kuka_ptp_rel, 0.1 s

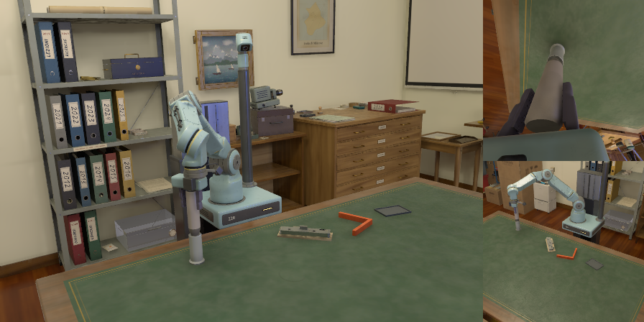R joints 57 44 40 73 -53 87 17, 542 -353 189, -1 1 -100, 86 51 0, 46. Torso joints 422. Base. Camera 1635 -831 608, -84 49 -24, 51 86 -4

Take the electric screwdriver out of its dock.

PTP_REL {A1 -0.03, A2 0.05, A3 -0.05, A4 -0.02, A5 -0.03, A6 0.02, A7 0.04}
GRIP(27.2)
